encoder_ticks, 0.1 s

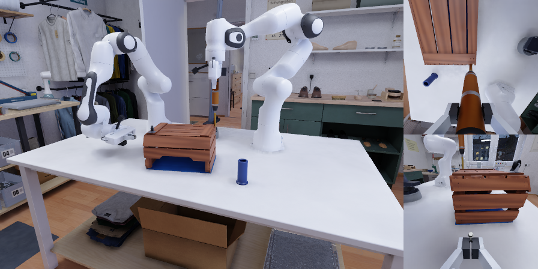R joints -15 31 0 137 64 89 11, 420 -270 96, -17 98 -12, 98 17 0, 2. L joints 48 -42 -4 153 -2 68 -30, 299 135 359, 1 -1 -100, -97 -24 0, 31. Camera 1372 523 468, -88 -38 -29, -39 92 -1
1875,2396,2044,3612,2774,3059,2172,2,2593,1569,2002,3787,2020,2827,1701,31

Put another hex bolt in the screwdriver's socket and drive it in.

1875,2396,2044,3612,2774,3059,2172,3,2594,1566,2000,3794,2019,2818,1696,0
